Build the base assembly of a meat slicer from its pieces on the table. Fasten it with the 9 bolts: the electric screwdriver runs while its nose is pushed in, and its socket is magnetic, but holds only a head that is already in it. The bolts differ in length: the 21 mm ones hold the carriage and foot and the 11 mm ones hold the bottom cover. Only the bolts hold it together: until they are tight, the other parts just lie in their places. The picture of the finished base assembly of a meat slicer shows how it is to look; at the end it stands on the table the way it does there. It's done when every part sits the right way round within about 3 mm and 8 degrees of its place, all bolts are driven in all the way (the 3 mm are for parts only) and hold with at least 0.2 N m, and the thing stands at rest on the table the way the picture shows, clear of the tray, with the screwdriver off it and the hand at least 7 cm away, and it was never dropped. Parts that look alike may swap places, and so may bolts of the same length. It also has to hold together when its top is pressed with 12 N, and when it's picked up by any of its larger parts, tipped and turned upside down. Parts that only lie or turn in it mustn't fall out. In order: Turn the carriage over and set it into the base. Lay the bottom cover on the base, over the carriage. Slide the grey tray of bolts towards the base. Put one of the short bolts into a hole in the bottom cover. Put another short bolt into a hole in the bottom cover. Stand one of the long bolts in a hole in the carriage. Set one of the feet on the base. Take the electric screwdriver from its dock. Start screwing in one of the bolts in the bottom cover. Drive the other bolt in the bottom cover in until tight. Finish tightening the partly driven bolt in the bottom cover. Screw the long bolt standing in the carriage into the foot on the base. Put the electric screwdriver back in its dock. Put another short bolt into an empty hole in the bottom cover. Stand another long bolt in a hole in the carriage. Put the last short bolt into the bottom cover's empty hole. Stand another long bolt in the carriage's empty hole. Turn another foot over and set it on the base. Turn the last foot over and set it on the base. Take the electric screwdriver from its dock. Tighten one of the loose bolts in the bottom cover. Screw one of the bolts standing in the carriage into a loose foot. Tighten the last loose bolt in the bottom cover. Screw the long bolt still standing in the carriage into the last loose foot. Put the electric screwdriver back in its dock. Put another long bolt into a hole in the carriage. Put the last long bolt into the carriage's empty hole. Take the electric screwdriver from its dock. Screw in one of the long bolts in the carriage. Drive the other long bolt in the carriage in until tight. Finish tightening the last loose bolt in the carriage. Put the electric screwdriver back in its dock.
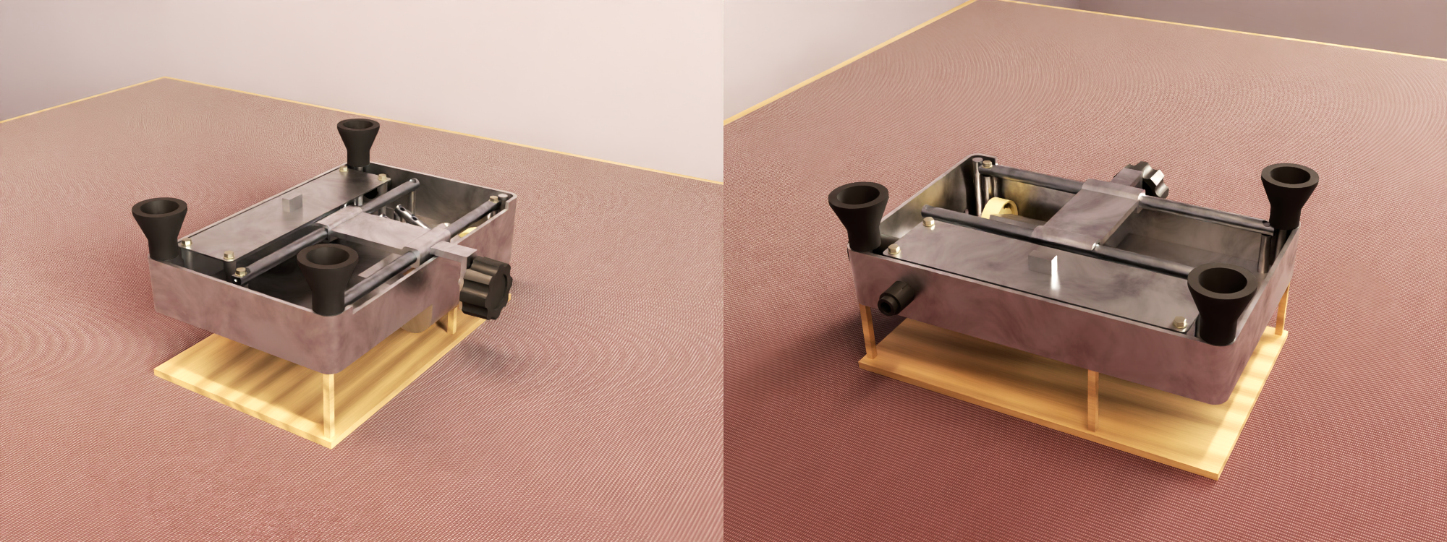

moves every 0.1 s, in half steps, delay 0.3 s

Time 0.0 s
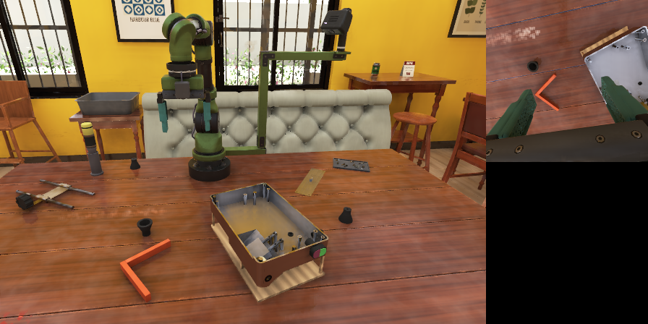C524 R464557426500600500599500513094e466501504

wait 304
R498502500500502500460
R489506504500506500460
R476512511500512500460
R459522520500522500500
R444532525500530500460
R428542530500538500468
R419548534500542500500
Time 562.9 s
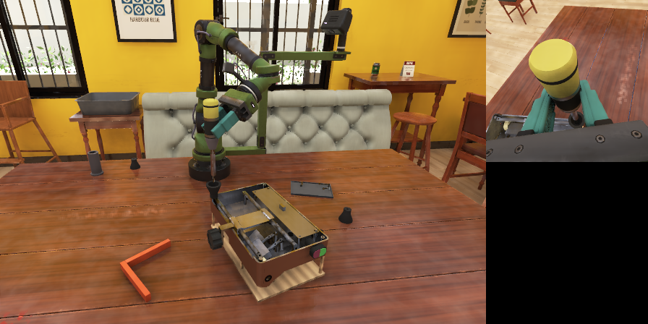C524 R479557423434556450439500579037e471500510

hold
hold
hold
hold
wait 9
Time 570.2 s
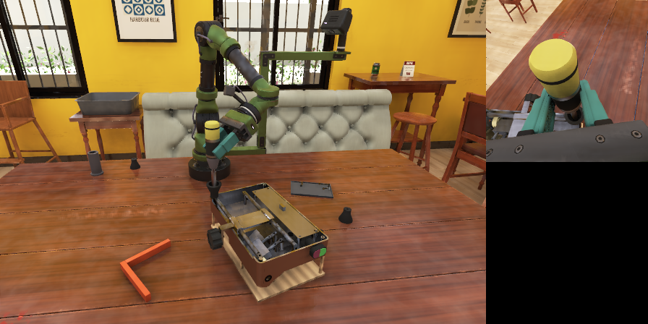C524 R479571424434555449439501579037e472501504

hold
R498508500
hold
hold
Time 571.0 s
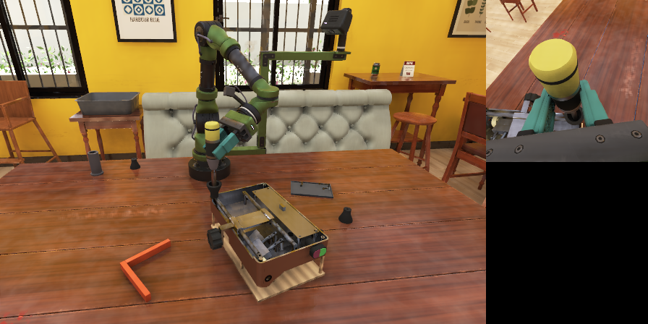C524 R479572424434555449439500579037e472501504

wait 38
R498504502
R498500502
R498494500
R498482498
R496466499
R494448499500502500500
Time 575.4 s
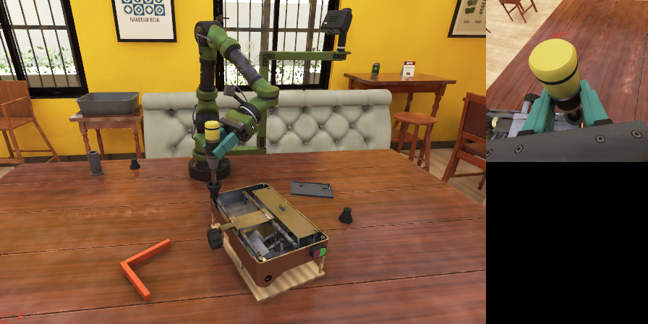C524 R479571424434555449439501579037e472501504

R485438495498504500500
R470430492498506502500
R455426488498508502500
R440426487498510502500
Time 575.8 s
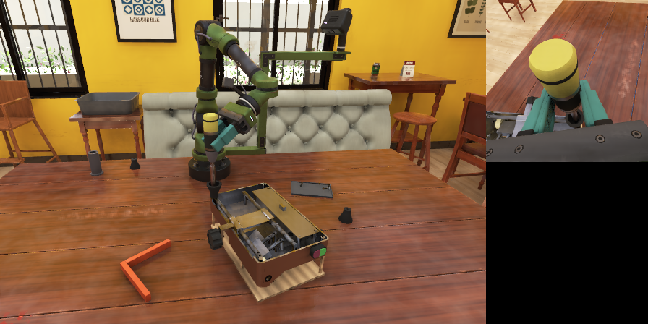C524 R478564423434556450440500580037e471500508

R432428485498512502500
R426432486496514503500
R420440489496514503500
R415446494498516502500
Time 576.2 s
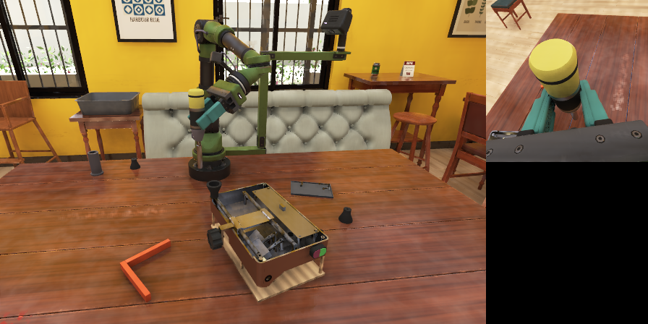C524 R469549421431555454445500583037e470500513

R408452499498516502500
R405458504498516502500
R404464508498516502500
R405470512498518502500
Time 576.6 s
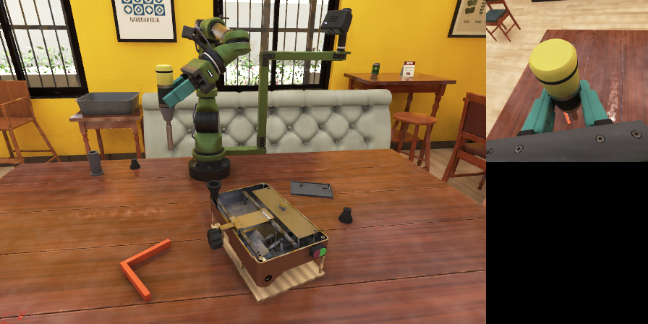C524 R451535419425554461454501589037e469500515

R404476521500518502500
R404482529500516502500
R403486535498516502500
R406492541500518502500
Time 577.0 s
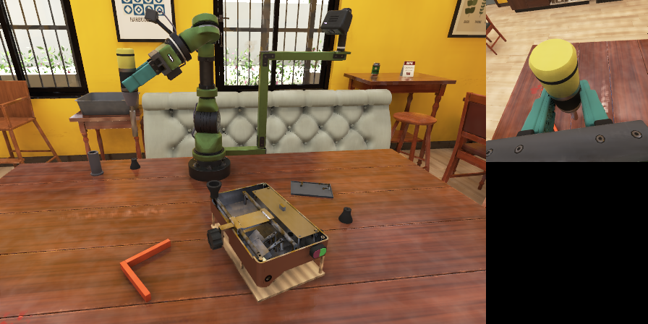C524 R429528421420553471466501594037e468500515

R409496546500518502500
R412500550500518502500
R415504555500518502500
R418508559500516500500
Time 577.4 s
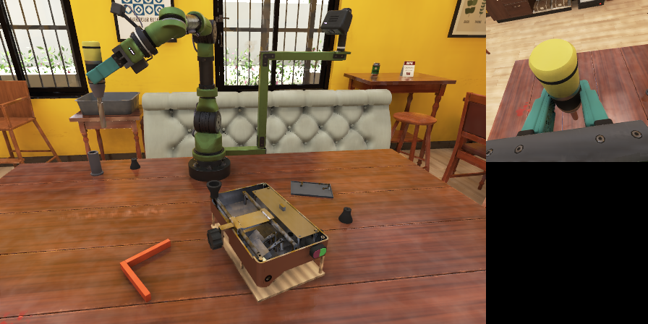C524 R408525429417552482479500598037e467500516

R423512566500516500500
R426518571500518500500
R430522572500518500500
R435526576500516500500
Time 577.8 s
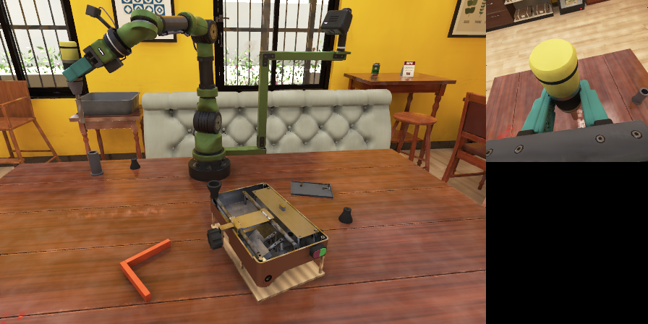C524 R388526441415552493492500600037e466500517

R440530579500516500500
R444534580500516500500
R452538580500516498500
R459542581500516498500
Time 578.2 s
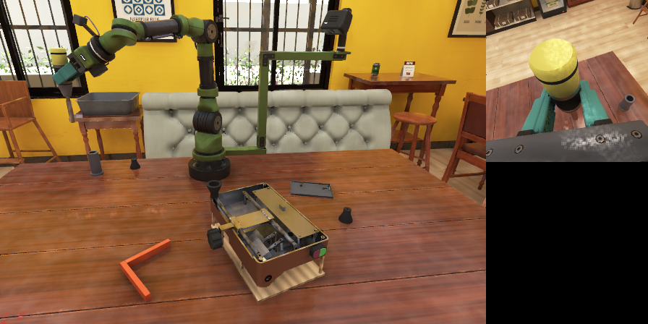C524 R373531457415552505505500600037e466500519

R463546583500516500500
R467550582500514500500
R472556579500514498500
R478562576500514498500
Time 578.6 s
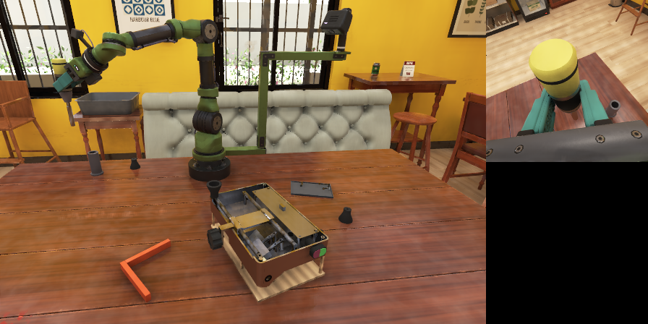C524 R362540475417554515518500598037e466500520

R483566572500512498500
R487570570500512498500
R490568563500512498500
R490560555500510500500
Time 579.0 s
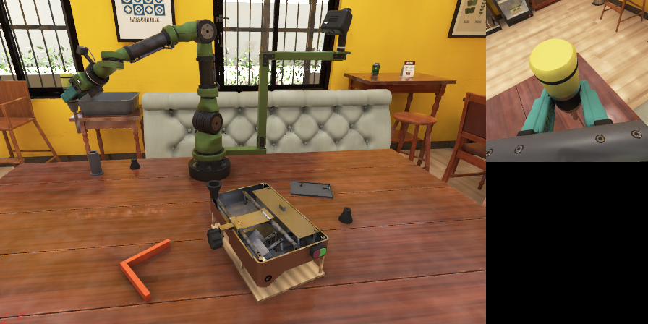C524 R355553493419554524528500596037e465500519

R492546544500508500500
R495530527
R499516515500502500500
hold
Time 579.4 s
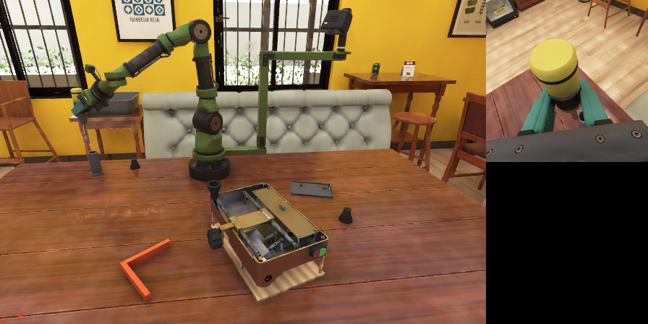C524 R352568507422555530536500593037e461500515

R500498502
hold
hold
hold
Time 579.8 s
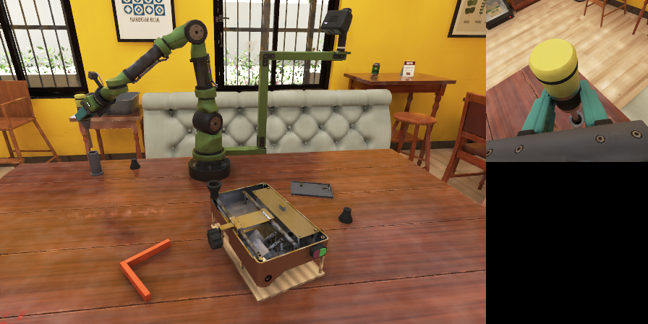C524 R352573512423555532538500592037e459500514

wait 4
R500502500
R500510500
R500522500
R502536500
R502552502
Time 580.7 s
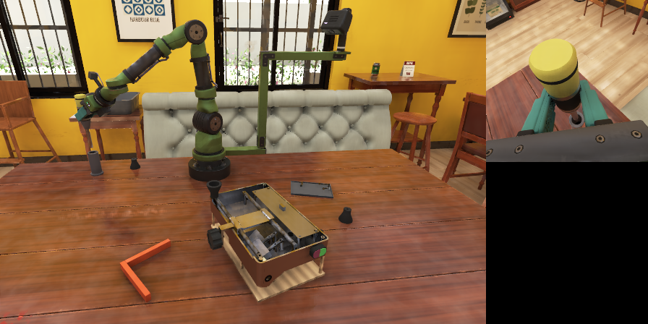C524 R352573512423555532538501592037e459500513

R500568502
R500574500
R502568500
R502554498
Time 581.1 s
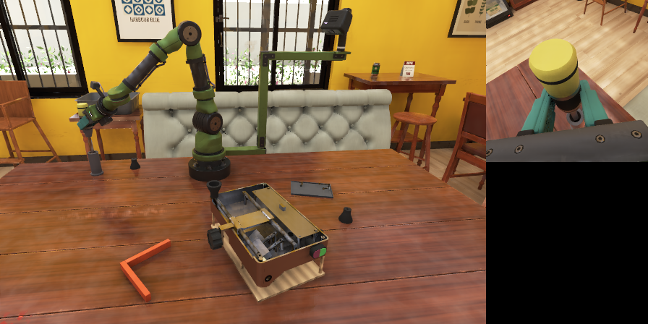C524 R352583512423555532538500592037e455501509

R502538500
R500524500
R500512500
R500506500500500500529
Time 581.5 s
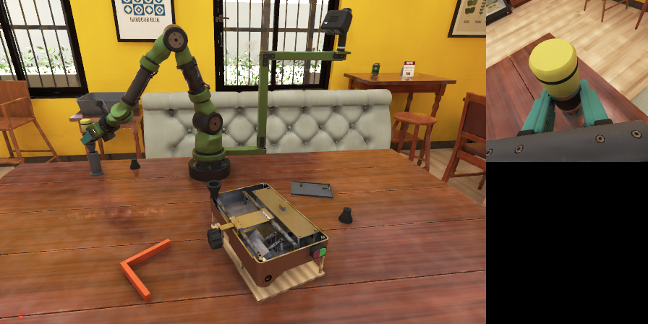C524 R352597512423555532538500592037e446505500

hold
hold
hold
hold
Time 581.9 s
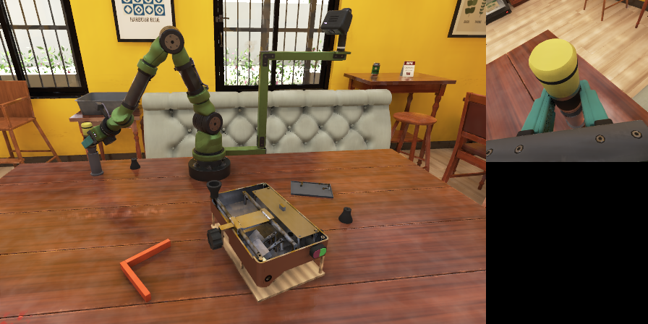C524 R352600512423555532538501592037e443506498

hold
hold
hold
hold
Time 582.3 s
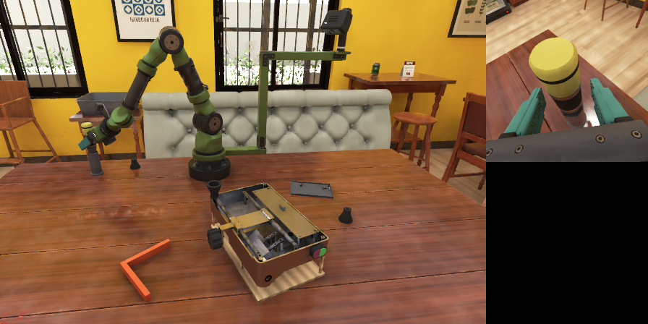C524 R352600512423555532538501592066e443506498

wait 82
R506496497
R513492495
R525482491
R536474485500500500460
R544464475498500500460
R551454468496498501460
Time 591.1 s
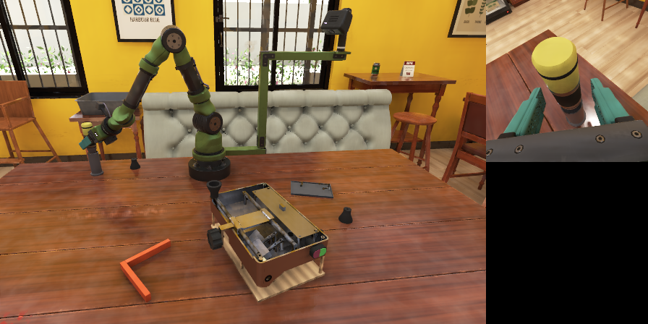C524 R354599511423555532538501592066e444505498

R553446459494494501500
R554440453492490502460
R553438447490488500469
R552438441488488500500
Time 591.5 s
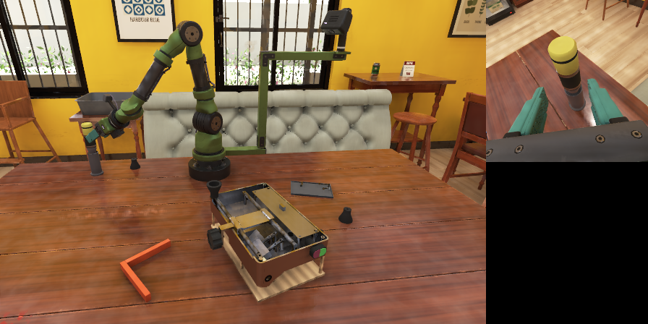C524 R364589505422555529537503593051e456501507

R557442438488488500500
R562448439486486501500
R568456438485486499500
R573464435485486497500
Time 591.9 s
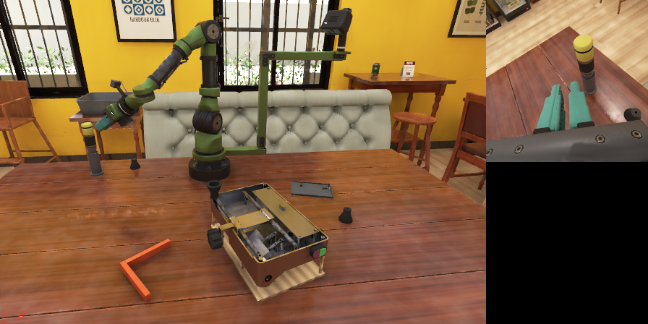C524 R376576492420557518528511595013e469500525

R581472435485486495500
R586478439487486494500
R589482442486486492500
R590486448486486490500
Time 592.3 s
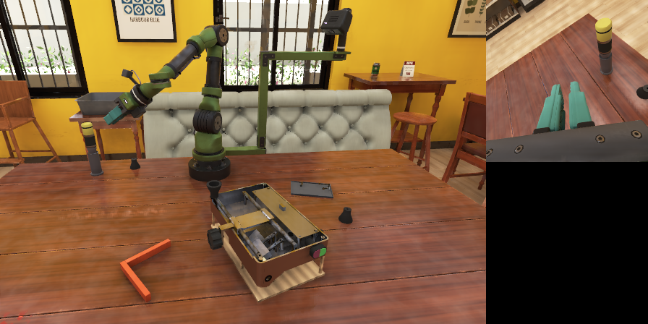C524 R392567479419559503518521596013e474503539

R594490451488488490500
R597494453488488490500e481502510
R598496457488488488500
R600500460489488488500
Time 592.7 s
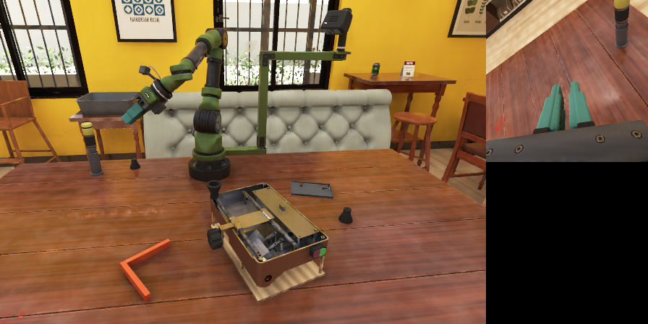C524 R412564467423563488510530595013e474506546

R601504464491488487500
R602506470493488485500
R605508474493490485500
R606510478495490485500
